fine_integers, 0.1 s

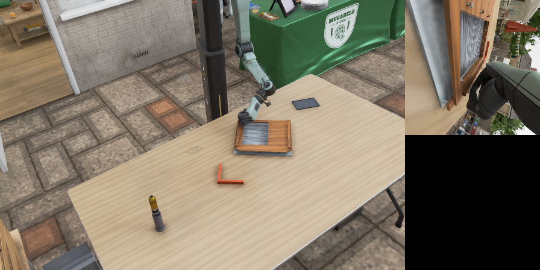R -85 -412 57, -80 29 -52, -29 -95 -9, 0, tips 22 48 128, 25 62 131, 8 52 86, -14 48 77. Base. Camera -551 -2036 1331, 12 77 -63, 97 -23 -10
-8534,-41215,5705,-25412,3108,14075,0,2216,4764,12810,2515,6234,13069,845,5212,8647,-1352,4838,7684,0,0,0

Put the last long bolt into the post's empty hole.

-8389,-41224,5580,-25415,3096,14068,0,2228,4786,12842,2513,6092,13028,842,5204,8648,-1354,4886,7648,8,2,5
